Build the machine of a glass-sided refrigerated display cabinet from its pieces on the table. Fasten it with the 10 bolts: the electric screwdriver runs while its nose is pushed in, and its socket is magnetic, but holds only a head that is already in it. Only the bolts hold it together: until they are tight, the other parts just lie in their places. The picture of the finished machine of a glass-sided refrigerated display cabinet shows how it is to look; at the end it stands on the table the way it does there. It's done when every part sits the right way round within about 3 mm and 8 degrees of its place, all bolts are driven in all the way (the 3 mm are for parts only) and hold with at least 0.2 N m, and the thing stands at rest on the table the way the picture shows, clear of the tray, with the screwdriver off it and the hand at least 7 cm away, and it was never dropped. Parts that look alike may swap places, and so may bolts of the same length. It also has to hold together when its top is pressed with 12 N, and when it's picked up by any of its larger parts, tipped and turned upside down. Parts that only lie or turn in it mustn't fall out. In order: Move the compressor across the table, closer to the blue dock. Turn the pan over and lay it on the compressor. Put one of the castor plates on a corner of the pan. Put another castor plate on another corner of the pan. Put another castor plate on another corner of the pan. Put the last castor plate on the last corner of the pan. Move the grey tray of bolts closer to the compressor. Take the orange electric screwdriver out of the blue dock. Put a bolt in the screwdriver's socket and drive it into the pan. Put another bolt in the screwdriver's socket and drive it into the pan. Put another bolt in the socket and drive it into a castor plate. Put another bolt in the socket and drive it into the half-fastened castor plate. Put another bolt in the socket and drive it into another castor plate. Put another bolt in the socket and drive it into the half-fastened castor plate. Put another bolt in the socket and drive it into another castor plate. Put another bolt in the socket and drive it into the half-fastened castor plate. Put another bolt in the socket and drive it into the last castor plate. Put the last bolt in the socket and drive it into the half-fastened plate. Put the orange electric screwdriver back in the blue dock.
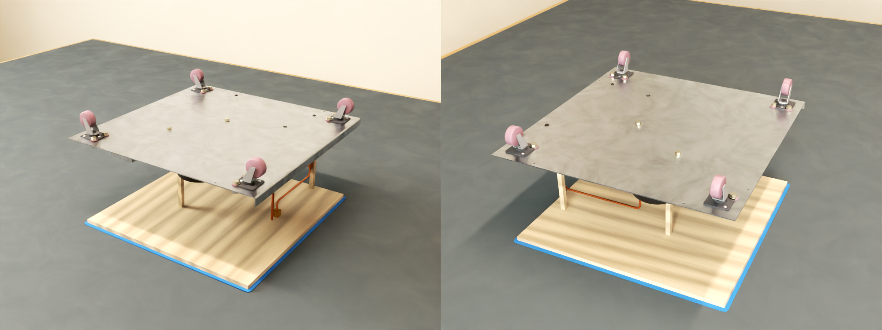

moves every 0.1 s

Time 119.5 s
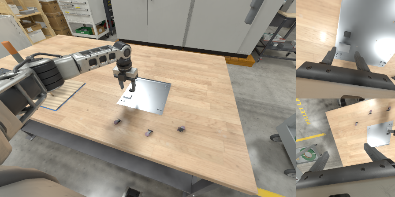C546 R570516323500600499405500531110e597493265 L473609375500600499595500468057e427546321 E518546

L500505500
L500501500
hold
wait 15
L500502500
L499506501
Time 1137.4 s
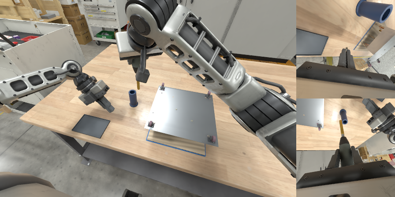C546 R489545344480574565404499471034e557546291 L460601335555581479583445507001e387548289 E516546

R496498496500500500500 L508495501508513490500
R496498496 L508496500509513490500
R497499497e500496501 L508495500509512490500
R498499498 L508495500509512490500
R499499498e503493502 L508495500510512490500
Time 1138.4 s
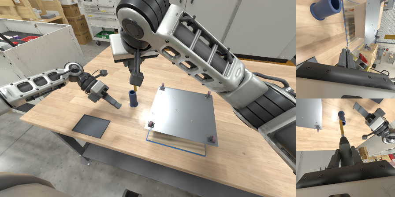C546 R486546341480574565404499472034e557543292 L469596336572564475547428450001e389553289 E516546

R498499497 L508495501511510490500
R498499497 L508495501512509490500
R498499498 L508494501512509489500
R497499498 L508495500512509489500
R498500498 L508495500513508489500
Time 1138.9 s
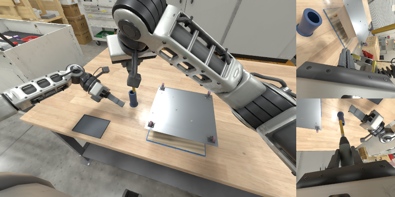C546 R485546340480574564404499471034e556543292 L474593336581553474519436426001e391557289 E516546

R498500498 L508494500513507489500
L508494500513507490500
R499500498 L508494501513507490500
L508495501513507489500
R499500499 L508495500514506489500
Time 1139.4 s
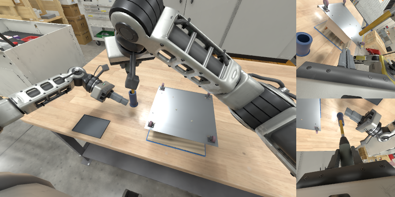C546 R484546339480574565404499472034e555543292 L478589336587543475496455411001e393561289 E516546

L508494501514505489500
R500501499 L508494500514505490500
L508494501514505490500
R500501500 L508495501514504490500
L506496501513503490500
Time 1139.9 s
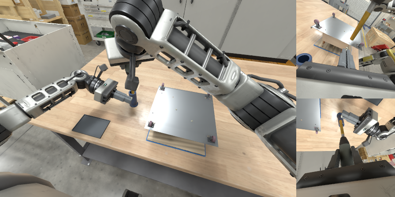C546 R484547339480574564404499471034e555544292 L483586337592531477481483403001e396566287 E516546

R500501500 L505496500511503492500
R500501499 L504497500509503494500
L504497500506502496500
R500500499 L502498500503501497500
hold
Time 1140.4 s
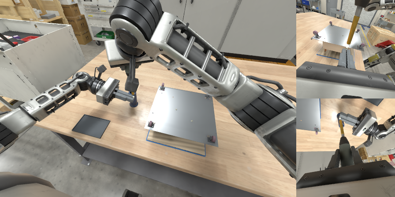C546 R484548339480574564404499471034e556544292 L485585337594525477476499403001e398569287 E516546

R500500500
R500501500
hold
R500499499
L500500500501500500500
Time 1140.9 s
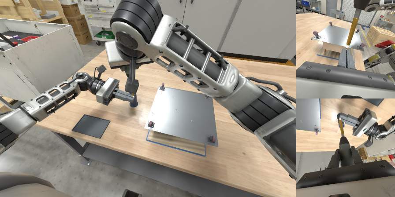C546 R484549339480574564404499471034e556545292 L485585337594524477476500403001e398569287 E516546

hold
hold
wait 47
R500500500
R499503500
R500504500
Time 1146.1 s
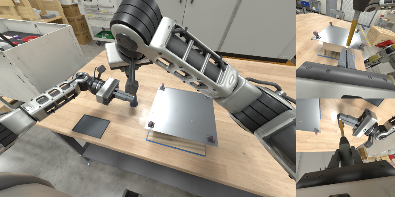C546 R484549339480574565404499471034e556545292 L485585337594524477476501403001e398569287 E516546

R500504499
R500504499
R500503500
R500502500
R500502499
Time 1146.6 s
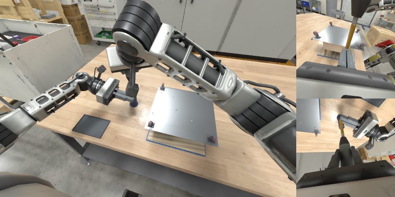C546 R484552339480574565404499471034e556546291 L485585337594525477476501403001e398569287 E516546

R500502499
R500499500
R500498500
hold
hold
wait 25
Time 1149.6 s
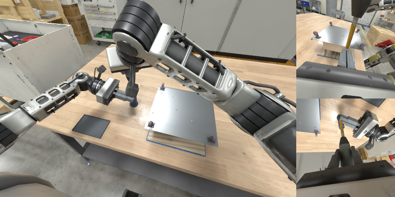C546 R484552339480574565404499471034e556547291 L485585337594525477476501403001e398569287 E516546

R500500499500497500500
R500500499501493500500
R500501499500488500500
R500500499500485500500
R499500499500483500500
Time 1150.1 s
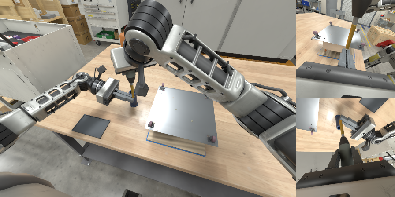C546 R484552339470573561410499456034e560548290 L485585337594525477476500403001e398569287 E516546

R499500499500483500500
R499500500500483500500
R500500500500482500500
R500500499500482500500
R500500499500483500500
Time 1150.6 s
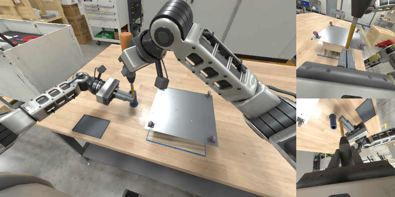C546 R483552339451573547430500429034e567550289 L485585337594525477476501403001e398569287 E516546

R499500499500483500500
R499500499500482500500
R499500499500482500500
R499500498500482500500
R499500498500482500500
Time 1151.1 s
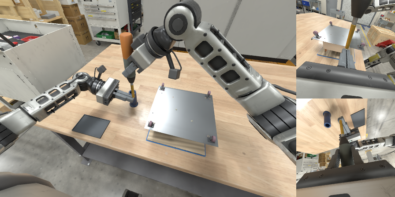C546 R483552338439573530455499411034e568549289 L485585337594525477476501403001e398569287 E516546

R499500499500483500500
R499500499500483500500
R500500499500483500500
R500500499500486500500
R500500499501490500500
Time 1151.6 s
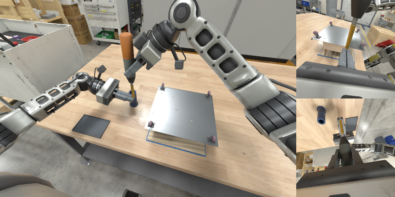C546 R483552338432573507488499401034e565547290 L485585337594525477476501403001e398569287 E516546

R500500499501495500500
R500500500500498500500
hold
hold
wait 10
R500500500500501500500
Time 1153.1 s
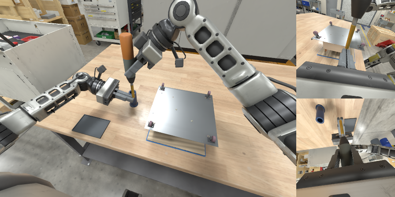C546 R482552338432573504493500400034e564547290 L485585337594525477476501403001e398569287 E516546

R500500500500504500500
R500500501500507500500
R500499501500512500500
R501499501501516500500
R501500500501517500500
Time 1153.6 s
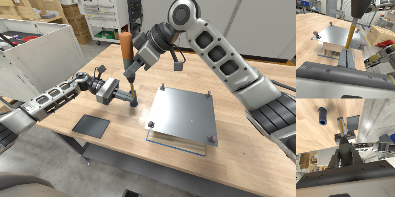C546 R483552338434573516476500403034e567548289 L485585337594525477476501403001e398569287 E516546

R501500501500517500500
R500499501500518500500
R500499501500518500500
R501499501500518500500
R501500501500517500500
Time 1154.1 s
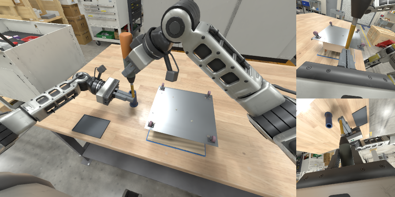C546 R483552339443573537445499417034e568549289 L485585337594525477476501403001e398569287 E516546

R501500500500517500500
R501499500500518500500
R500499500500518500500
R500499501500518500500
R501499500500517500500
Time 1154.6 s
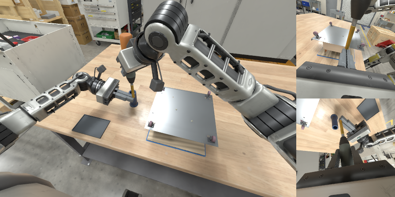C546 R483552339459573554420500440034e564549290 L485585337594524477476501403001e398569287 E516546

R501499500500517500500
R501500500500517500500
R501500500500517500500
R501500500500514500500
R500500500500510500500
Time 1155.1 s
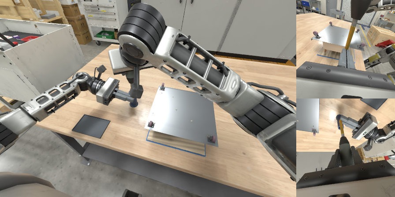C546 R484553339478573564405500468034e557547291 L485585337594525477476501403001e398569287 E516546

R500500500499505501500
hold
hold
R500499499500500500500
hold
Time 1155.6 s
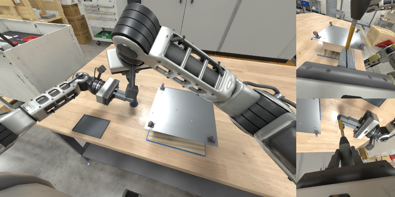C546 R484553339481574565404500472034e556547291 L484585337594525477476501403001e398569287 E516546

hold
Re490516495
hold
hold
hold
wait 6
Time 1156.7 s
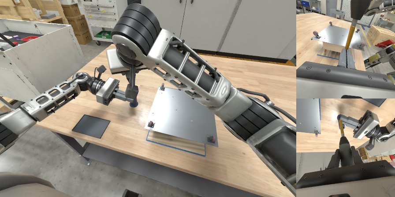C546 R484553339481573565404500472034e554551290 L485585337594525477476501403001e398569287 E516546

L500500500500500500514
L500500500500500500507
hold
hold
L500500500500500500506
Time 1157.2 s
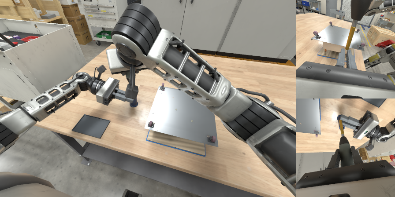C546 R484553339481574565404499472034e554551290 L485585337594525477476501403007e398569287 E516546

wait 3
L500500499
hold
R500498500 L498500500
R500493500e502493502 L494499502
R503488502e506487504 L488499503
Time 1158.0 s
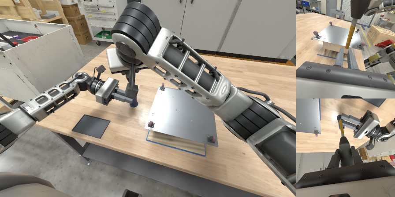C546 R484552339481574565404499472034e554550290 L483585337594525477476500403013e397569287 E516546

R512488507e513486504 L480498505
R521492514 L476498506
R528499520 L475497506
R533505523 L477498505
R536508524 L482498504
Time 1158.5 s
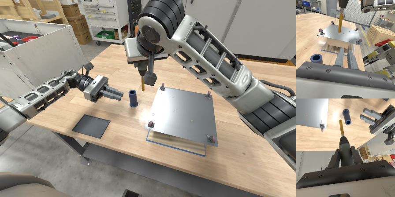C546 R496550348481574565404499472034e563547290 L471584340594525477476500403013e394566286 E516546

R537507524 L488499502
R535506523
R532506522 L499500500
R527507518
R520508514
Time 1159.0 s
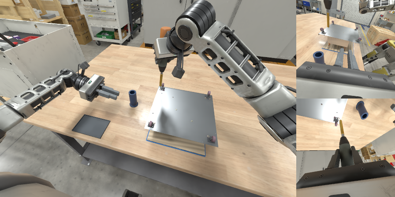C546 R514555360481574565404499472034e574550287 L468584341594525477476500403013e393565285 E516546

R513509509
R507511505
R503511501
R501509500e505503497
R500504499
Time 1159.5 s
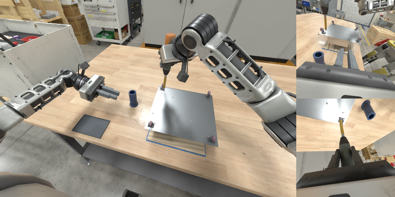C546 R518561363481574565404499472034e577552285 L468584341594525477476500403013e393565285 E516546

hold
hold
hold
hold
hold
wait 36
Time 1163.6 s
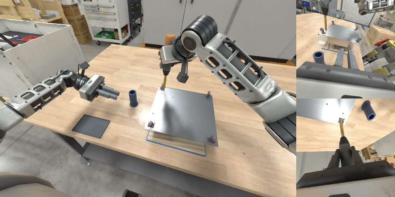C546 R518561363481574565404499472034e577552285 L468584341594525477476500403013e393565285 E516546

hold
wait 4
R500500500
R501501502
R501503502
R500503500
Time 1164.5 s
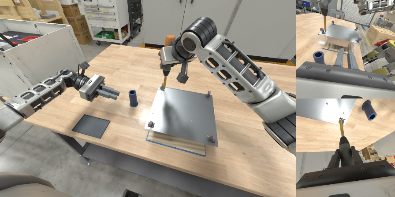C546 R518562363481574565404499472034e577553285 L468584341594525477476500403013e393565285 E516546

R500502500501500500500
R500501500
R500502499
R500502499
R500499500
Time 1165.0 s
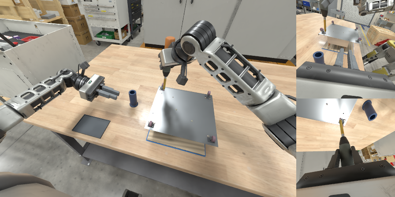C546 R518563363481573566404500472034e577554285 L468584341594525477476501403013e393565286 E516546

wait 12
R500499499
hold
R500499499
R500499499
R500500499
hold
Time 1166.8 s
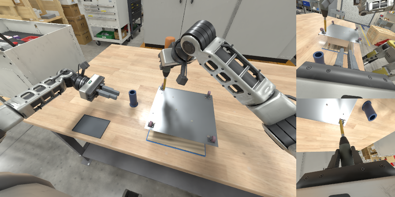C546 R518563363481573565404500472034e577554284 L468584341594525477476500403013e393565285 E516546

R500500499
hold
R501500499
hold
R501500500
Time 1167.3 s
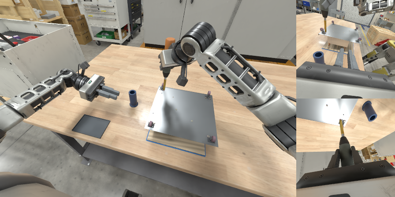C546 R518563363481573566404499472034e578554284 L468584341594525477476500403013e393565285 E516546

hold
hold
R500500501
hold
R499500500
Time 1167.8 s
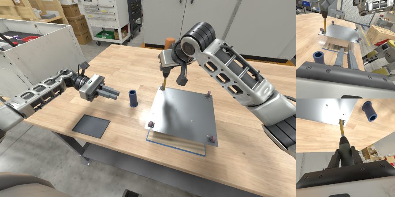C546 R518564363481573565404499472034e577554284 L468584341594525477476501403013e393565286 E516546

R500500499
hold
hold
hold
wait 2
Re485518497
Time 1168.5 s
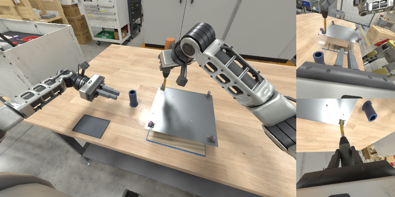C546 R518564363481573566404500472034e577554284 L468584341594525477476501403013e393565286 E516546

hold
R500500500500500500500
hold
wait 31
R500501499
hold
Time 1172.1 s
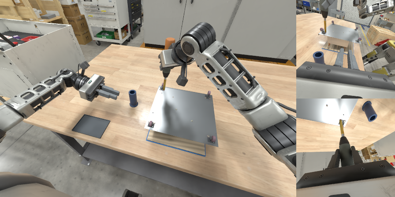C546 R518564363480573566404499472034e574559283 L468583341594525477476501403013e393565286 E516546

R500502500
R500503500
R500504500
R500505500
hold
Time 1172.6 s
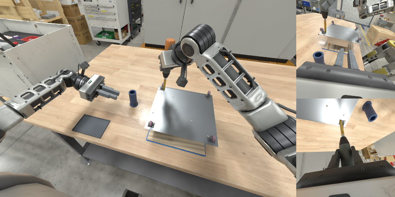C546 R518564363480573566404499472034e574559283 L468583341594525477476501403013e393565286 E516546

R500504500
R500504500
hold
hold
R500504500
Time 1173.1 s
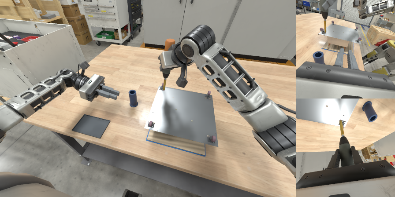C546 R518564363480572566404500472034e574559283 L468583341594525477476501403013e393565286 E516546

hold
hold
R500504500
hold
R500504500
